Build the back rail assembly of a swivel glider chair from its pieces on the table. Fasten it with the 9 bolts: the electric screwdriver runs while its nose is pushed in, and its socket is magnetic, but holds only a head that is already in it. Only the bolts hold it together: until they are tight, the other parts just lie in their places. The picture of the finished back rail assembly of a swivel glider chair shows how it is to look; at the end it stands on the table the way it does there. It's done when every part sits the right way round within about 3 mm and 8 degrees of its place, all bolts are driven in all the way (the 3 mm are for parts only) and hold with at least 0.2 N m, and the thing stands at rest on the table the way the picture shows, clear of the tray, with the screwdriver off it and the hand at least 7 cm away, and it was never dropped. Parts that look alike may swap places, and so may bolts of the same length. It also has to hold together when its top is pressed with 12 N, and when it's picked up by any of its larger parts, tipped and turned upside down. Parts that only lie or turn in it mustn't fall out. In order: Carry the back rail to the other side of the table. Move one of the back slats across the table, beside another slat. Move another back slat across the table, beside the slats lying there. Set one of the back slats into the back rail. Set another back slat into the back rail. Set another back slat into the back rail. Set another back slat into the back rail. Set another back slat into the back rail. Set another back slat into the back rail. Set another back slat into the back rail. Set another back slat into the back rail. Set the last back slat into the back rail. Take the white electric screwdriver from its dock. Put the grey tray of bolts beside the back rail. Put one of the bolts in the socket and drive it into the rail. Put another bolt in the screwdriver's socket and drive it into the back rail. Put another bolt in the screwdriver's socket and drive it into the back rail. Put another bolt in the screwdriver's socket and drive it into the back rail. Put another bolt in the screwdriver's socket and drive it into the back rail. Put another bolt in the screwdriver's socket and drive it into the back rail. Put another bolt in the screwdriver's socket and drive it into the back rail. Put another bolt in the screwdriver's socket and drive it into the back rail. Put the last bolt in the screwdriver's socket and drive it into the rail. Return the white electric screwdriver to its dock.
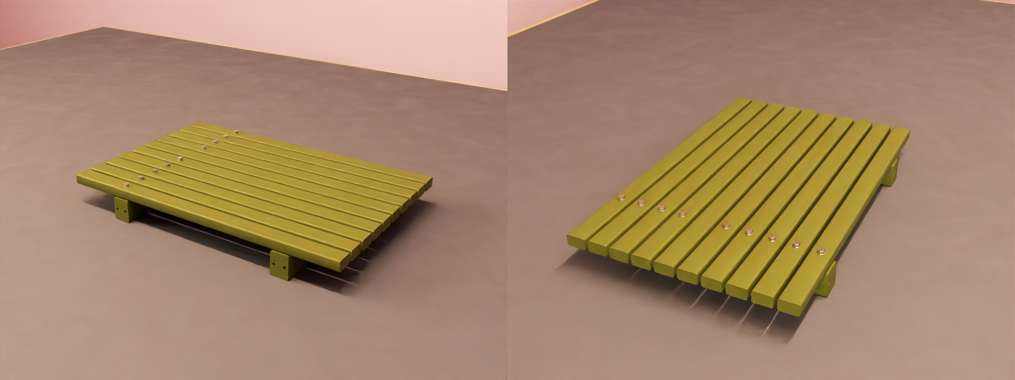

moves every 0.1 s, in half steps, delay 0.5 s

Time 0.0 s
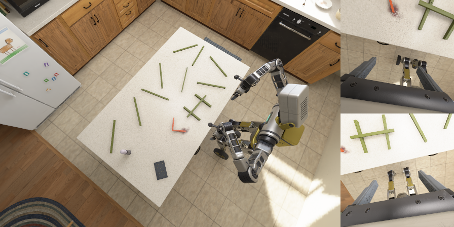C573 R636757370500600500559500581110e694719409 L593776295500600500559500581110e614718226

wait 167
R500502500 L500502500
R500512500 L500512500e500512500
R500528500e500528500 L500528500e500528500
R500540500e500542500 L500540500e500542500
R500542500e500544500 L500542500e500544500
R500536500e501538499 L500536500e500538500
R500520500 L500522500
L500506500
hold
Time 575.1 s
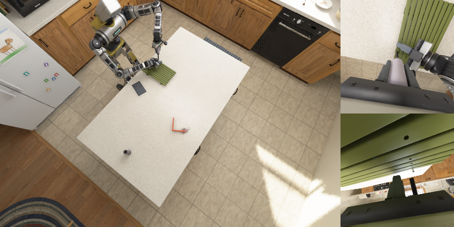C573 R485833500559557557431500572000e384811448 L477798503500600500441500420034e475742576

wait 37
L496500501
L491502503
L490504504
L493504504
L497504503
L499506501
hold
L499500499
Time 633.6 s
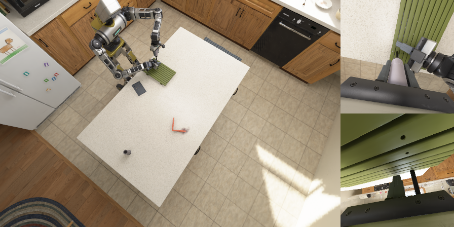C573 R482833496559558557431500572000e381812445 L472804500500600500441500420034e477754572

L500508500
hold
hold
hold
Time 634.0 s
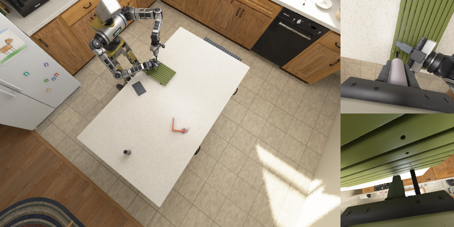C573 R482833496559558557431500572000e381812445 L472804500500600500441500420034e477754572

hold
hold
hold
hold
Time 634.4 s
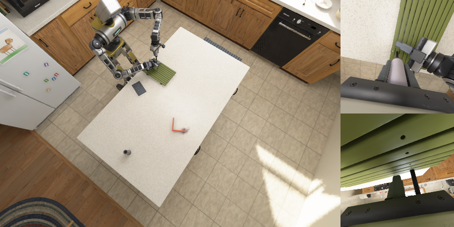C573 R482833496559558557431500572000e381812445 L472804500500600500441500419034e477754572

Le500576492
Re500500500
L500510500e500530500
Re500492503
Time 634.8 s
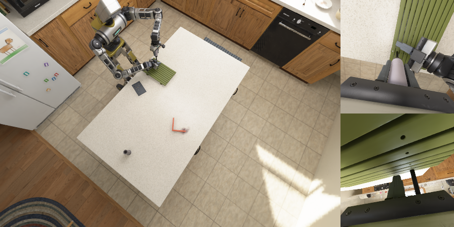C573 R482833496559558557431500572000e381812445 L472804500500600500441500420034e477754572

hold
hold
R500508500
R503508497
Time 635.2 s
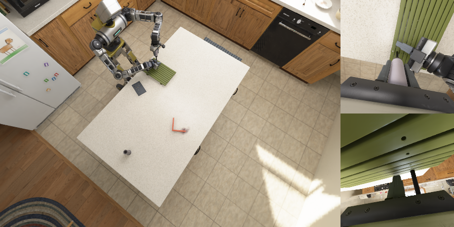C573 R482832496559558556431500572000e381813444 L472803500500600500441500419034e477763571

R501508499 L499502501
R501506499 L499498501
L499496501
L500492500
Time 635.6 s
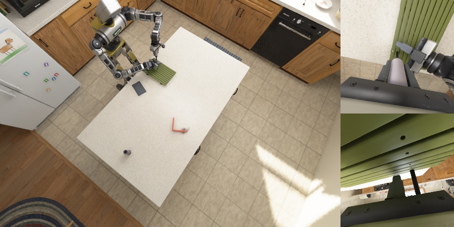C573 R482833496559558557431500572000e381812445 L472804500500600500441500419034e477762571

L500486500
L500480500
L500486500
L501494499
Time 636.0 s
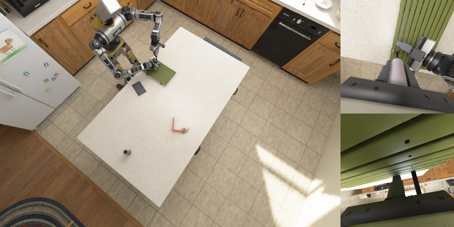C573 R482834496559557557431500572000e381812445 L472803500500600499441500420034e477762571

hold
hold
hold
hold
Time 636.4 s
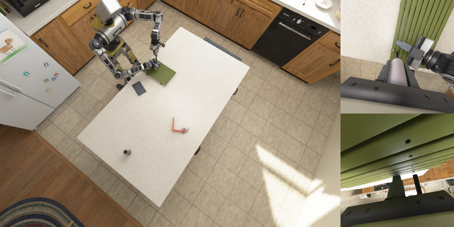C573 R482834496559557557431500572000e381812445 L472801500500600500441499420034e477761571

R497502500 L500496500
R497498500499500501514 L499488499
R490482493500500500508 L499472499e499476499
R479456478e486488474 L499456499e499456501
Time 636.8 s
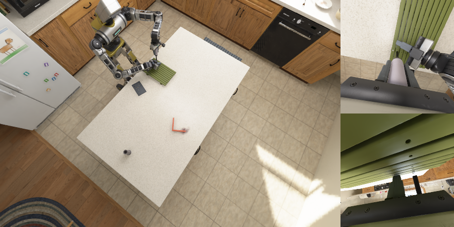C573 R482834496559557557431500572000e381812445 L472801500500600500441500420034e477761571

R464448460490492498500 L499448496
R451458444477482497500 L500444489e493450487
R444470434459468492500 L502440482e490442481
R437492424442456489500 L500442480
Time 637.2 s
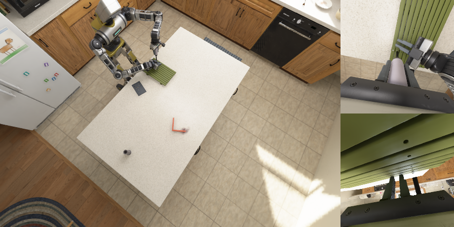C573 R481832495559558557431500572006e380811444 L472798500499600500440500420034e477759570

R436504420437446489500 L500450477e488456479
R435504418438438493500 L500456477
R433506417439432498500 L499464482
R435510416442430498500 L499472484
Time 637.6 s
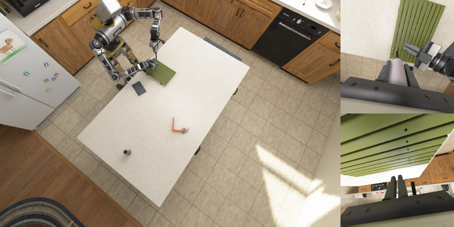C573 R471823484554565553422514561006e375805433 L472786498500600500440500420034e476747568

R435514416446428502500 L499482490e493484490
R433518417450426506500
R433520417455424511500
R433520417459424515500 L501498501500498500500
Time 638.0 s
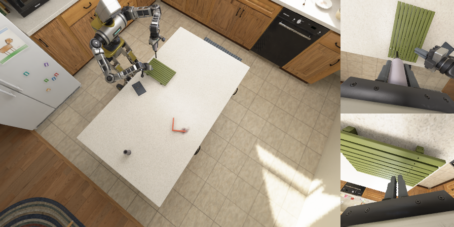C573 R459824468540582541409536518006e370797425 L472777494500600500440500420034e474741564

R438522418464426518500
R443524424470432518500 L500498500
R460528444477448514500
R479536467487470507500
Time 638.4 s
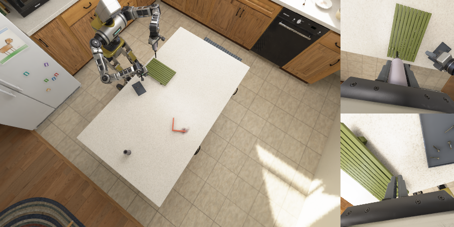C573 R443828448519596520420527447006e364787417 L472774492500600500440500420034e473738562

R492536486496488504500
R499532496
R501520501
R501508501499500499500
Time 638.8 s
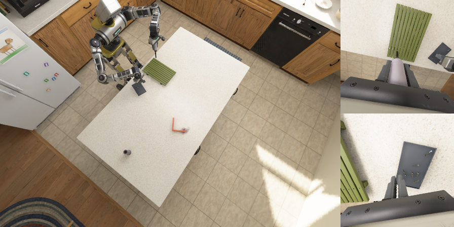C573 R432832433503600504451505413006e361783415 L472774492500600500441500419034e473738562

hold
hold
hold
hold
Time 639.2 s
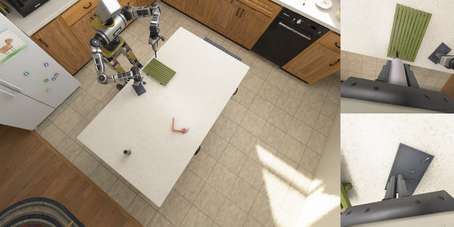C573 R430840430500600501459500409006e360784415 L472774492500600500441500419034e473738562

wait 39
R499508501500496500500
R499518504500492500500
R499520504
R499518504500498500500
R499510501
hold
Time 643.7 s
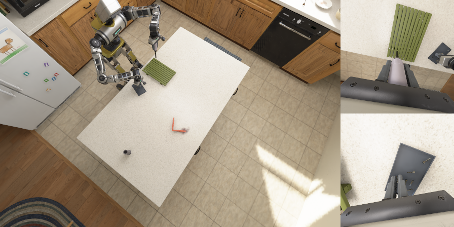C573 R430841430500600500460500408006e359785415 L472774492500600500441500419034e473738562

R500502500500500500494
hold
hold
hold
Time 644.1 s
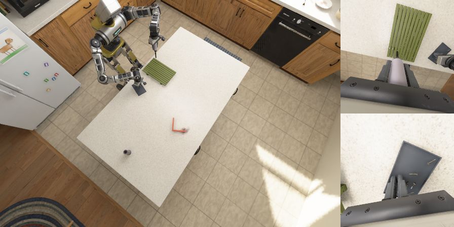C573 R430844431500600500462500407006e359786416 L472774492500600500441500419034e473738562

hold
hold
hold
hold
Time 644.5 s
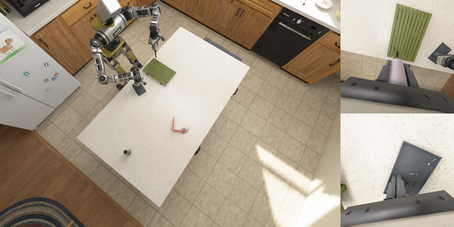C573 R430844431500600500462500407001e359786416 L472774492500600500441500419034e473738562

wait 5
R500490500e501490496
R501466501
R510446513507510496500
R521448538523534486500
R532458558536554479500
R539468568541564474500
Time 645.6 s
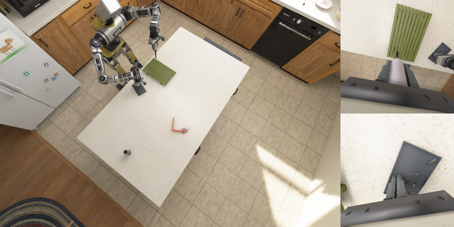C573 R430844431500600500462500407002e359786416 L472774492500600500441500419034e473738562

R543472570547566477500
R543470570555564482500
R546470570560560487500e483526508
R547472569561558488500
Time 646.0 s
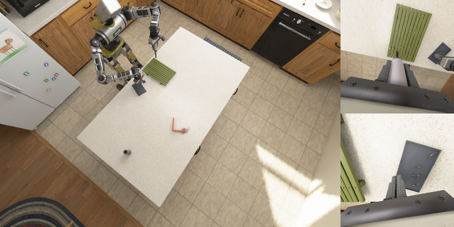C573 R433834437508599510447513416002e359784415 L472774492500600500441500419034e473738562

R547474569564556491500
R543480570569548497500
R540484570574542501500
R539488566575540503500
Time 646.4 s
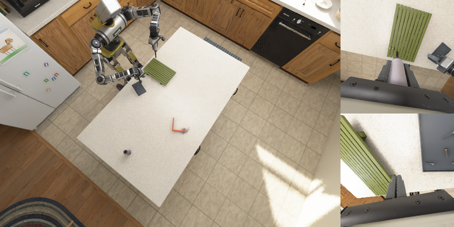C573 R442827452533587536420546461002e355789416 L472774492500600500441500419034e473738562

R539490563575536505500
R537490561578526508500
R536494560576520507500 L500502500
R536498554568516507500 L499512499
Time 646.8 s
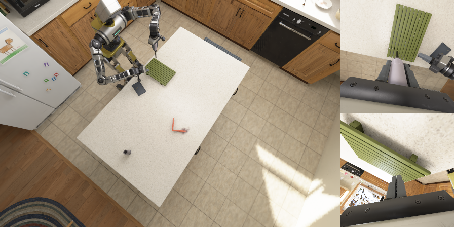C573 R453822469556558559419551528002e352800421 L472774492500600500441500419034e473738562

R535500547549512505500 L499520499500502500500
R533502540524506502500 L500522500
R528504534506502500500 L500516500
R522506526 L500508500
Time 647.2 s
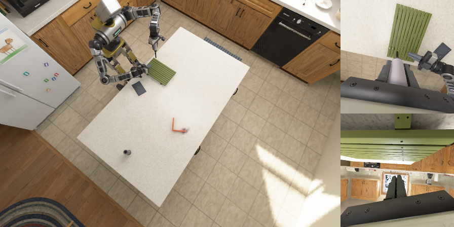C573 R461820481567528569426523563002e353810429 L472774492500600500441500419034e473738562

R514504514
R506502506
hold
hold
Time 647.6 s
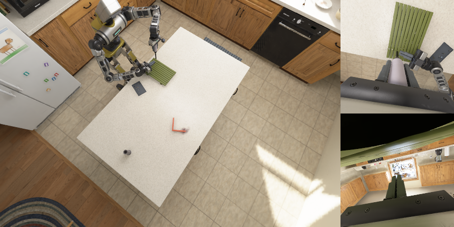C573 R469820492572509569430500572002e358821443 L472779492500600500440500420034e473741562

hold
hold
hold
hold
hold
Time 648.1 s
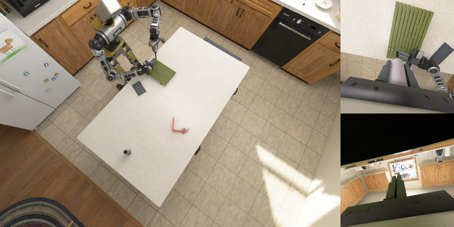C573 R471821494572509569430500572002e360821444 L472780492500600500440500420034e473741562

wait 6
L496504504
L493512507
L493516507
L496516504
R500498500 L499510501
L500506500
L500504500
L500504500
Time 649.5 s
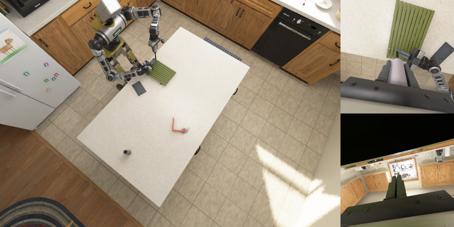C573 R471821494572509569430500572002e360821444 L471782493500600500440500420034e474742563

L500504500
hold
hold
hold
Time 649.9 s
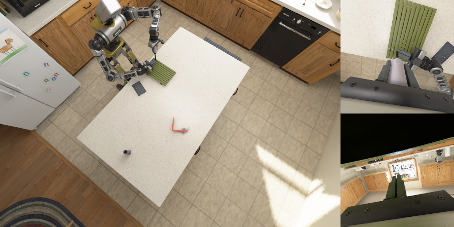C573 R470821494572510569430500572002e360821444 L470784493500600500440500420034e474743563

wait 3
L499504501
L500506503
hold
L501508501
hold
hold
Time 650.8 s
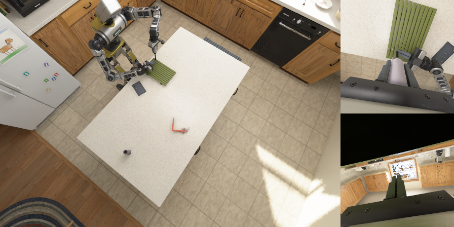C573 R471821494572510569430500572002e360821444 L471784493500600500440500420034e474743563

L499506501
R499498501 L499506501
L500508500
hold
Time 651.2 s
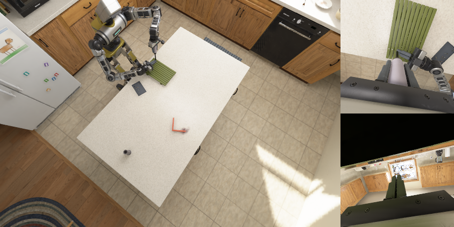C573 R471821494572510569431500572001e360821444 L471785493499600499440499420034e475744564

hold
L500506500
hold
L500506500
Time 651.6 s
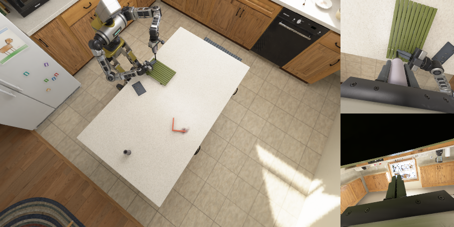C573 R471821494572510569431500572002e360821444 L471785493499600500440499420034e475744564

hold
L500506500
hold
L500506500
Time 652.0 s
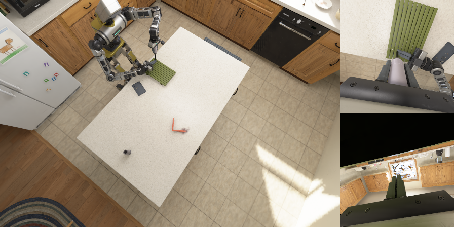C573 R471821494572510569431500572002e360821443 L471785493499600500441500420034e475744564

hold
L500506500
hold
hold
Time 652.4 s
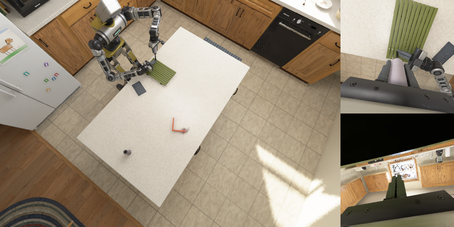C573 R471821494572510569431500572001e360821443 L471786493499600500441500420034e475744564

hold
hold
hold
hold
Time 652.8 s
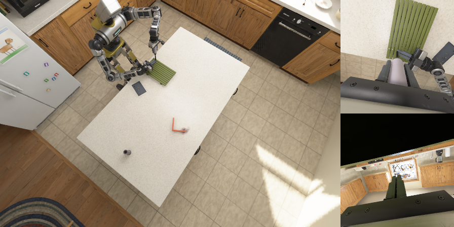C573 R471821494572510569431500572002e360821443 L471786493499600500441500420034e475744564

hold
L499500499
R500498500501500499514 L499496499
R500498500501500499510
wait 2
L500496500
hold
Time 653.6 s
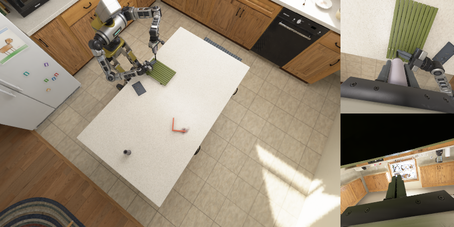C573 R471821494572510569431500572002e360821443 L471786493500600500440500420034e475744564

R496502496499500501500
R485504479496500504500
R482506464490500510500
R502516465478500524500
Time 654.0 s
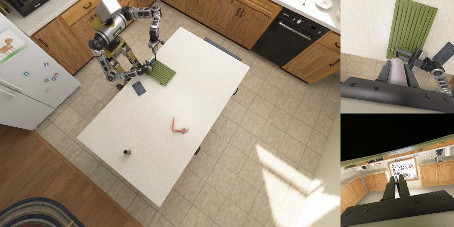C573 R471821494572509569431500572012e360821444 L471786493500600500440500420034e475744564

R523524478468498536500 L499504501
R540528498466500536500 L498520507
R542528515470502532488 L496536510500498500500
R535526519476502527500 L497540506
R524524513481500518500 L500536500
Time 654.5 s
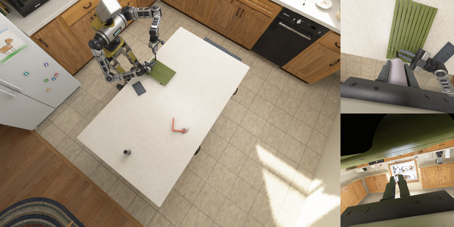C573 R468822489571517568431500572012e360816437 L471786493500600500440500420034e475744564

R511522509490500510500 L501528499
R500520506 L501520501
R497512503
hold
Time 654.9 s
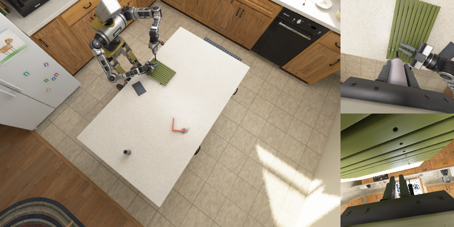C573 R475827489563547561431499572010e372807433 L470790494500600500441500419034e475747565

L499498499
hold
hold
hold
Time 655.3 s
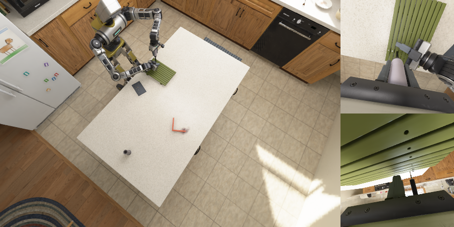C573 R478833491559558557431500572000e378805435 L470797494500600500441500419034e476750566

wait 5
L496500504
L489502508
L490504507
L496504504
L499504501
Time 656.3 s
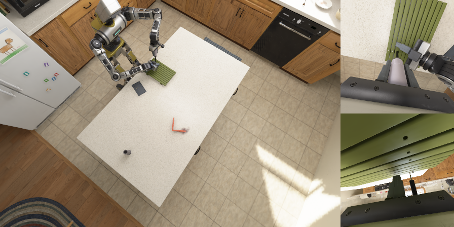C573 R478833491559558557431500572000e378805435 L470797494500600500441500419034e476750566

L500504500
L500506500
L501508501
L501510501
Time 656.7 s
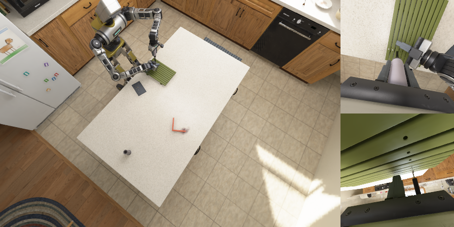C573 R478833491559558557431500572000e378805435 L469798495500600500441500419034e476751567

hold
hold
hold
hold
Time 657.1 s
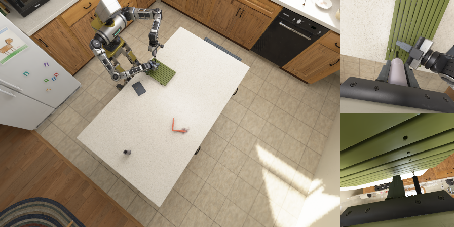C573 R478833491559558557431500572000e378805435 L469799496500600500441500419034e476751567

L499500501
L501504501
L501504501
L501504501
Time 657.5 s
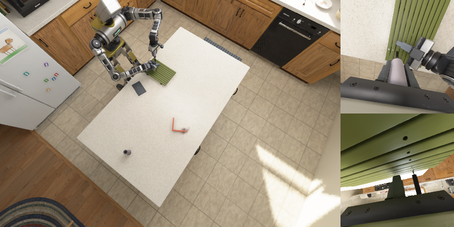C573 R478833491559558557431500572000e378805435 L469801496500600500441500419034e476752567

L500504500
L500506500
L500508500
L500508500
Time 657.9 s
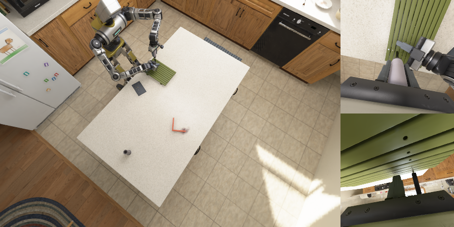C573 R478833491559558557431500572000e378805435 L469801496500600500441500419034e476752567

L500508500
hold
L500508500
L499510501
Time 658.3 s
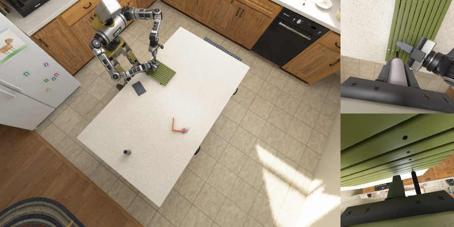C573 R478833491559558557431500572000e378805435 L469802496500600500441500419034e476753567

hold
L500508500
L500510500
hold
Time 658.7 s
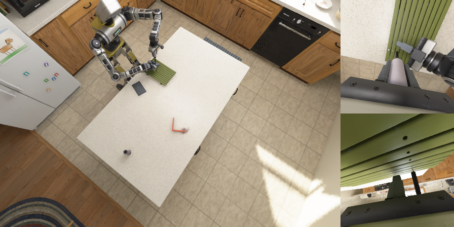C573 R478833491559558557431500572000e378805435 L469802496500600500441500419034e476753567

hold
hold
hold
hold
